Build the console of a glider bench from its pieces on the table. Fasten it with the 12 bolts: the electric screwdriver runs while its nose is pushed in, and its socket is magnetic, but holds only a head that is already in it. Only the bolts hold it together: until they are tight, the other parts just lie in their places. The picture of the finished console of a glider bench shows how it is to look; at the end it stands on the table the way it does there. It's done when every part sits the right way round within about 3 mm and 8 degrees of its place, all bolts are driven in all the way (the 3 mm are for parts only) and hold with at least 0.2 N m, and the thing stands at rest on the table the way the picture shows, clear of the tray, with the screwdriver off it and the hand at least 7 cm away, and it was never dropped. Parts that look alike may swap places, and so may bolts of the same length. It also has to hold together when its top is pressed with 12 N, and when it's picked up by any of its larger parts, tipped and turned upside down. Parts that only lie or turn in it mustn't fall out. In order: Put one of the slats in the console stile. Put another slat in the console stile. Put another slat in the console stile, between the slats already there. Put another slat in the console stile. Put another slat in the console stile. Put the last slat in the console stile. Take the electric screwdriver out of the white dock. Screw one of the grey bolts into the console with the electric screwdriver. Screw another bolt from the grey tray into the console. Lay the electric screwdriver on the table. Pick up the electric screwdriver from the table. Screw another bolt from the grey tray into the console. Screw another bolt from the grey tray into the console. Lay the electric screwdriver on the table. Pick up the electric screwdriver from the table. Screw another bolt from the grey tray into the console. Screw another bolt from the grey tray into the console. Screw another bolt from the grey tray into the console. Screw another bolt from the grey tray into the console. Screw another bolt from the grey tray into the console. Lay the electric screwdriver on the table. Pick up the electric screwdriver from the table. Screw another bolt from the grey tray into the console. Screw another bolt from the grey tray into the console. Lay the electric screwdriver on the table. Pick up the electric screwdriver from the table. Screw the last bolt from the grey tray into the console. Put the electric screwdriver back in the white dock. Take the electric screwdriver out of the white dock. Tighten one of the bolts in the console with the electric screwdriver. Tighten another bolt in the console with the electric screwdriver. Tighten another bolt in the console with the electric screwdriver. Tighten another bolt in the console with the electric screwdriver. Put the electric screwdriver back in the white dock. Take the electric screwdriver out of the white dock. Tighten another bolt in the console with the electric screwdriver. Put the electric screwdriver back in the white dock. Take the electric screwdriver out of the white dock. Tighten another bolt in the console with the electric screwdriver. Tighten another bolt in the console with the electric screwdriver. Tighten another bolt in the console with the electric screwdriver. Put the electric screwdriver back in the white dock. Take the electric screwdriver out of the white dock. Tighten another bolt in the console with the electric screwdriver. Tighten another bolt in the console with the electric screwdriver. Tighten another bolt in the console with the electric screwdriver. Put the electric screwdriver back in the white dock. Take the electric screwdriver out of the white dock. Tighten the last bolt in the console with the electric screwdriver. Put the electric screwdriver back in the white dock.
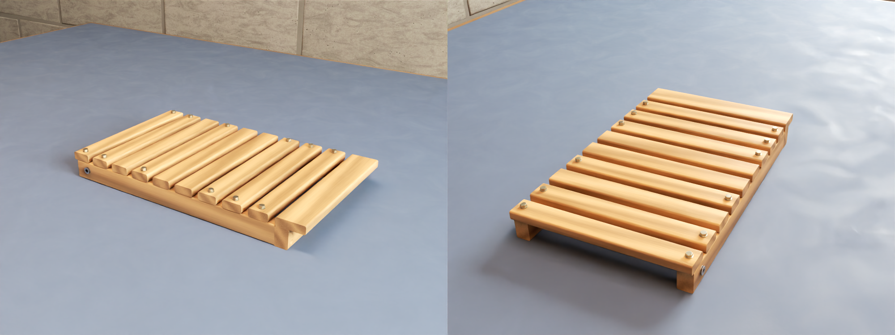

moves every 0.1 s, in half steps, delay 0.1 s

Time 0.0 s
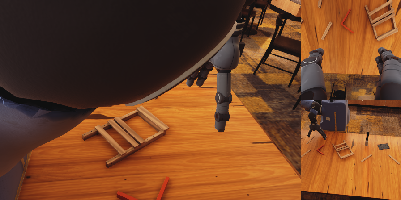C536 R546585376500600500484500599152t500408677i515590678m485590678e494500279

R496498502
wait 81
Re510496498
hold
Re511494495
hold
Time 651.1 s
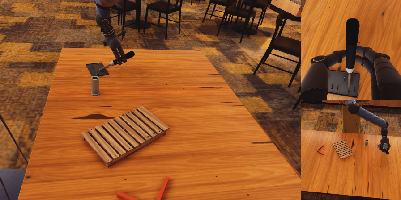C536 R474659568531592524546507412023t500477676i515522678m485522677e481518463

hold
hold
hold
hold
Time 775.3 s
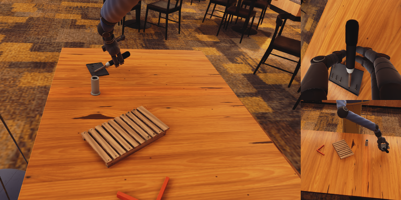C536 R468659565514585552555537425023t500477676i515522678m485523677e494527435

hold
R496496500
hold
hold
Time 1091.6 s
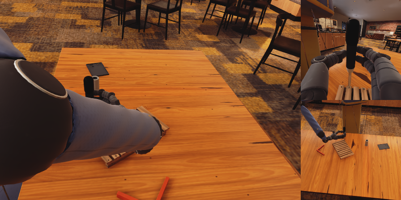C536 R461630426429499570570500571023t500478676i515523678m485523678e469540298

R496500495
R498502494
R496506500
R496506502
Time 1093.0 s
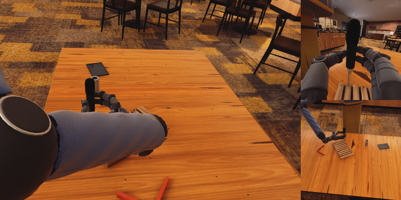C536 R462632426429499570570500571023t500478676i515523678m485523678e464550297

R492496497
R485496491
R485496491
hold
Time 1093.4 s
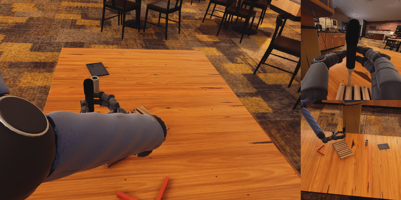C536 R461632424429499570570500571023t500478676i515523678m485523678e463550297

R500496504
R507498512
R508498514
hold
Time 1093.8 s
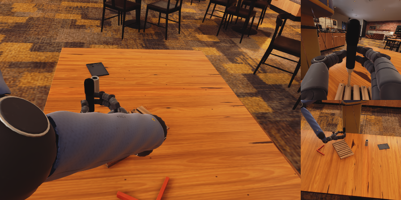C536 R462632426429499570570500571023t500478676i515523678m485523678e464551298

R493496499
R485496489
R485496489
hold
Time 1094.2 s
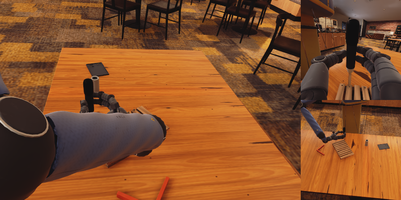C536 R460632424429499570570500571023t500478676i515523678m485523678e463550296

R501496506
R508498514
R507498512
hold
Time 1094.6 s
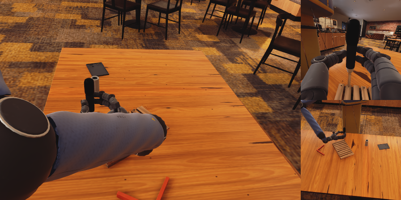C536 R462632426429499570570500571023t500478676i515523678m485523678e464551298

R492496497
R483496492
R485496491
hold
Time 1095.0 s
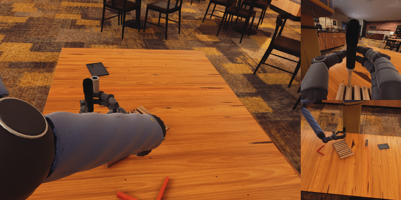C536 R460632425429499570570500571023t500478676i515523678m485523678e463551297

R499498503
R504498505
R504498505
hold
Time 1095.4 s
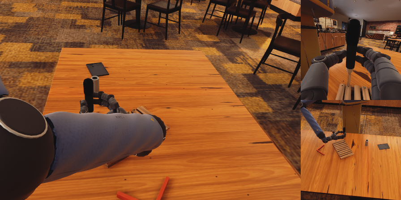C536 R461632425429499570570500571023t500478676i515523678m485523678e463551297

hold
hold
hold
Re464572507
hold
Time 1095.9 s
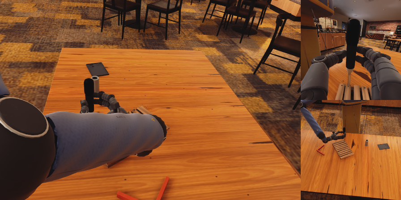C536 R461632426429499570570500571023t500478676i515523678m485523678e462554297

R495504498
R496508500
hold
hold
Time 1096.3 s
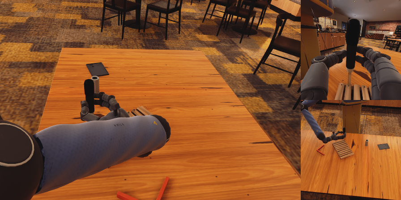C536 R461633425429499570570500571023t500478676i515523678m485523678e458560298

hold
hold
hold
hold
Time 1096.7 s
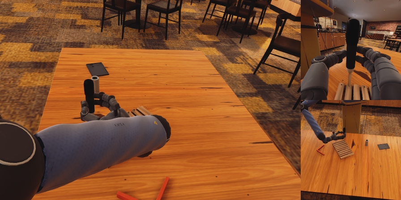C536 R461633425429499570570499571023t500478676i515523678m485523678e458560298

hold
hold
hold
hold
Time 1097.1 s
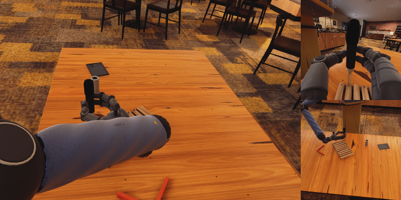C536 R461633425429499570570499571023t500478676i515523678m485523678e459560298

hold
hold
hold
hold
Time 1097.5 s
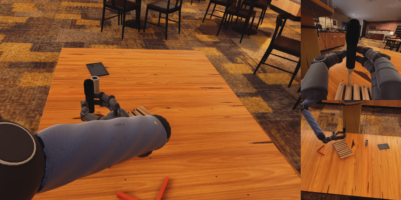C536 R461633425429499570570499571023t500478676i515523678m485523678e459560298

hold
hold
hold
hold
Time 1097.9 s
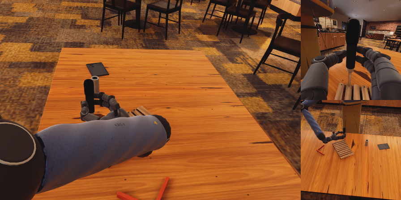C536 R461633425429499570570499571023t500478676i515523678m485523678e459560298

hold
R496496502
R496494502
R496494502
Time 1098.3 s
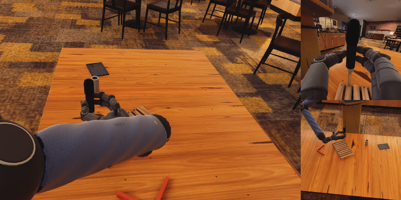C536 R461632425429499570570500571023t500478676i515523678m485523678e458560298

hold
hold
hold
hold
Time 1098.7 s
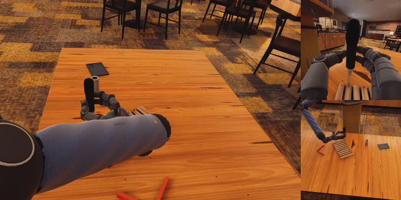C536 R461632425429499570570500571023t500478676i515523678m485523678e458560297

hold
hold
hold
R502496504
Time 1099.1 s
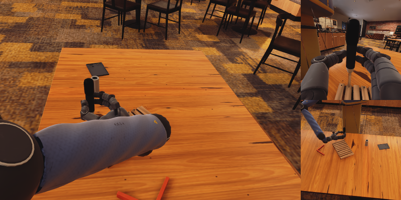C536 R461632425429499570570500571023t500478676i515523678m485523678e458560297

R506496504
hold
R498496501
R489496494
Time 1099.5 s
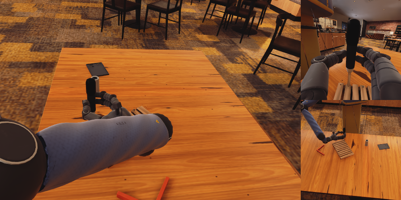C536 R463632426429499570570500571023t500478676i515523678m485523678e459560298

R482496488
R483496492
R494496501
R507496510
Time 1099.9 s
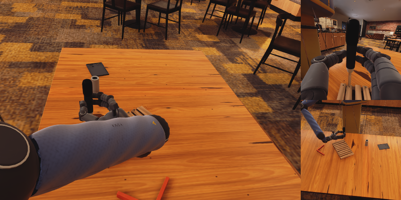C536 R460632424429499570570500571023t500478676i515523678m485523678e458559296

R513498516
hold
R497496503
R486496493
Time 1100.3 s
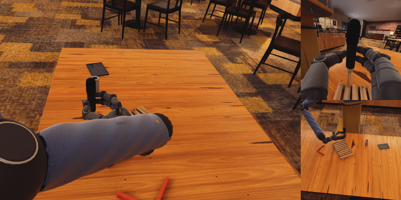C536 R463632426429499570570500571023t500478676i515523678m485523678e459560298

R480496489
R483496492
R496498500
R507496510
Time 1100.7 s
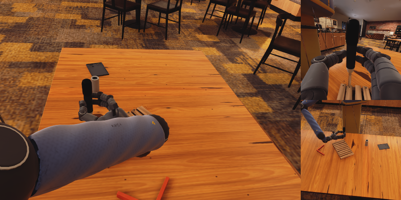C536 R460632424429499570570500571023t500478676i515523678m485523678e457559296

R512496517
R507498512
R497498503
R486496493
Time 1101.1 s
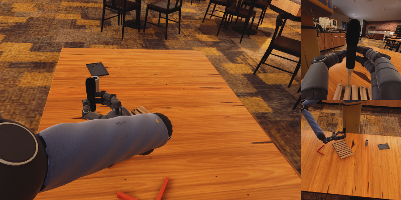C536 R462632426429499570570500571023t500478676i515523678m485523678e459561298

R479496487
R485496491
R496496500
R507498510
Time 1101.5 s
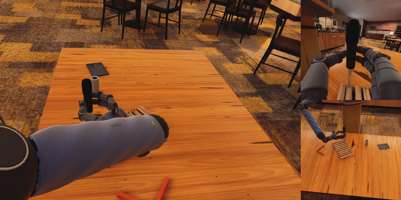C536 R460632425429499570570499571023t500478676i515523678m485523678e457560296

R512496517
R507496512
R497496503
R486498493
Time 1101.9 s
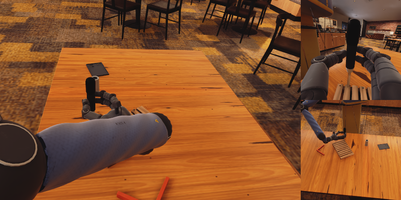C536 R462632427429499570570500571023t500478676i515523678m485523678e458561298

R479496487
R485496491
hold
R503496503
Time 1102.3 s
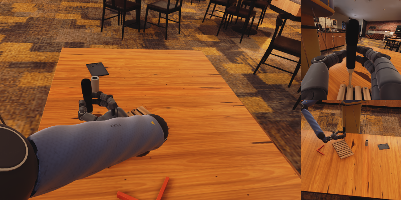C536 R460632425429499570570499571023t500478676i515523678m485524678e457560296

R509496505
hold
hold
hold
